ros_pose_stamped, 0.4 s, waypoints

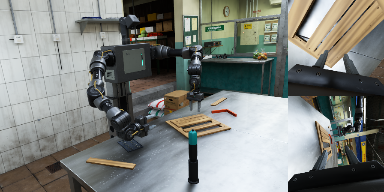R 542 -251 129, 0 100 0, 0 0 100, 54. L 541 180 79, -1 -1 -100, -100 -8 1, 49. Base. Camera 1372 -1080 588, -71 66 -25, 69 72 -7
right_pose: {position: {x: 0.5416, y: -0.2505, z: 0.1292}, orientation: {x: -0.001, y: 0.708, z: 0.706, w: 0.000}}
right_gripper: {position: 0.0541}
left_pose: {position: {x: 0.5411, y: 0.1799, z: 0.0793}, orientation: {x: 0.736, y: -0.677, z: 0.000, w: 0.006}}
left_gripper: {position: 0.0493}
base: {forward: 0.0000, left: 0.0000, turn_left: 0.000}

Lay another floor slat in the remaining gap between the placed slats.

right_pose: {position: {x: 0.5410, y: -0.2505, z: 0.1292}, orientation: {x: -0.002, y: 0.708, z: 0.706, w: 0.000}}
left_pose: {position: {x: 0.5287, y: 0.2524, z: 0.0770}, orientation: {x: 0.883, y: -0.470, z: -0.004, w: 0.001}}
